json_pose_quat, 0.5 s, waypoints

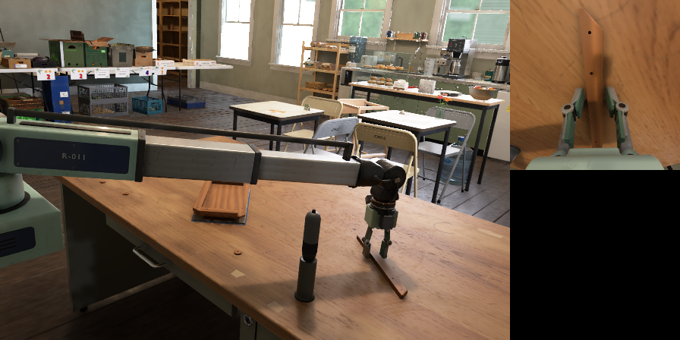R 860 -465 17, 0 0 -100, 79 -62 0, 38. Base. Camera -144 -962 578, 68 67 -31, 71 -70 6
{"arm": {"position": [0.860, -0.465, 0.017], "rotation": [0.001, -0.899, -0.438, -0.001], "gripper": 0.038}, "base": [0.000, 0.000, 0.000]}

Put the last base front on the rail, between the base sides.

{"arm": {"position": [0.853, -0.475, 0.018], "rotation": [0.001, -0.899, -0.438, 0.000], "gripper": 0.000}}
